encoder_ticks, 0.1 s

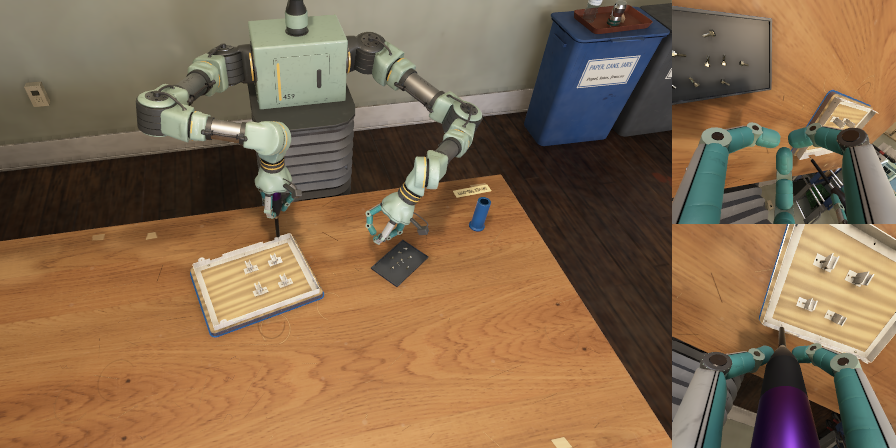R joints 104 33 -102 110 -113 100 -50, 461 -137 163, 1 -3 -100, 7 -100 3, 24, tips 0 -22 144, 17 9 144, -17 9 144. L joints 75 39 -75 88 -107 82 -3, 567 123 104, 7 -51 -85, 90 -33 27, 12, tips 0 14 133, 12 -6 133, -12 -7 132. Torso joints 300. Base. Camera 1464 -190 1165, -67 15 -73, 20 98 2
3229,2420,886,3300,765,3190,1484,24,0,-22,144,17,9,144,-17,9,144,2898,2495,1195,3049,831,2981,2009,12,0,14,133,12,-6,133,-12,-7,132,300,0,0,2048

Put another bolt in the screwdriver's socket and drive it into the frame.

3230,2422,886,3302,766,3190,1484,10,2,3,130,-14,-12,117,6,-6,128,2950,2446,1136,2997,748,3072,2256,12,0,14,133,12,-6,133,-12,-7,132,301,0,0,2048
